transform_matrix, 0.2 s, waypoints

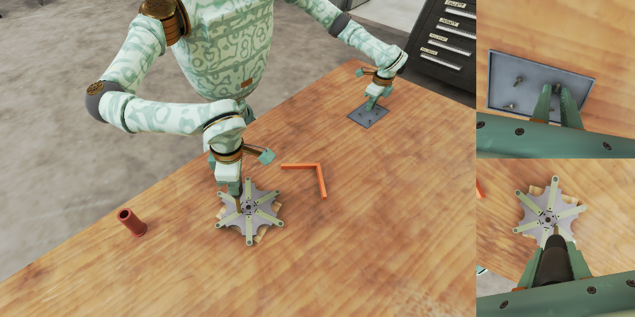R 524 -349 192, 2 3 -100, 71 -70 0, 35. L 511 348 15, 0 0 -100, -3 100 0, 15. Base. Camera 806 -522 712, -51 34 -79, 63 77 -7
right matrix: 0.702 0.711 0.024 0.524 0.711 -0.703 0.027 -0.349 0.036 -0.002 -0.999 0.192; gripper: 0.035
left matrix: -1.000 -0.030 0.004 0.511 -0.030 1.000 0.001 0.348 -0.004 0.001 -1.000 0.015; gripper: 0.015
base: 0.000 0.000 0.000

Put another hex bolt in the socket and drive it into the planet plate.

right matrix: 0.703 0.710 0.022 0.524 0.710 -0.704 0.028 -0.349 0.035 -0.004 -0.999 0.188; gripper: 0.025
left matrix: -1.000 -0.030 0.004 0.511 -0.030 1.000 0.002 0.348 -0.004 0.002 -1.000 0.014; gripper: 0.008
